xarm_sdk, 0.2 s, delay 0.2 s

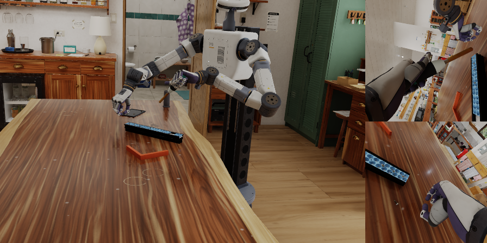R 680 -115 52, -1 1 -100, 98 20 0, 2, tips 18 34 107, 18 60 108, 6 43 74, -10 40 66, -21 39 59. L 562 143 228, 82 21 -54, -53 64 -56, 0, tips 67 -95 78, 21 -32 80, 6 -26 65, -11 -25 57, -27 -27 52. Base. Camera 1687 1488 574, -64 -72 -28, -76 65 5
right.set_servo_cartesian([679.8, -114.7, 52.1, -179.7, -0.6, 101.3])
right.set_gripper_position(20)
right.move_thumb(17.8, 34.3, 106.6)
right.move_index(18.1, 59.8, 107.7)
right.move_middle(6.2, 43.1, 73.8)
right.move_ring(-9.7, 40.2, 66.2)
right.move_little(-21.0, 39.2, 59.3)
left.set_servo_cartesian([562.5, 142.5, 228.0, -133.9, 39.4, -107.3])
left.set_gripper_position(0)
left.move_thumb(66.7, -95.3, 78.1)
left.move_index(21.0, -31.5, 80.1)
left.move_middle(5.6, -26.4, 64.8)
left.move_ring(-11.4, -24.8, 57.1)
left.move_little(-27.2, -27.2, 51.5)
base.move(0.0, 0.0, 0.0)

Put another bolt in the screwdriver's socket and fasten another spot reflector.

right.set_servo_cartesian([644.9, -70.4, 31.1, -179.7, -0.2, 79.9])
right.set_gripper_position(21)
right.move_thumb(17.5, 34.6, 105.7)
right.move_index(18.0, 59.3, 107.7)
right.move_middle(6.1, 43.3, 73.2)
right.move_ring(-9.7, 40.2, 66.3)
right.move_little(-20.8, 39.2, 59.4)
left.set_servo_cartesian([561.9, 142.7, 228.7, -134.1, 39.2, -107.4])
left.move_thumb(64.5, -95.2, 80.0)
left.move_index(21.6, -31.2, 75.6)
left.move_middle(5.2, -30.1, 60.9)
left.move_ring(-11.7, -28.1, 52.5)
left.move_little(-26.1, -27.4, 50.9)
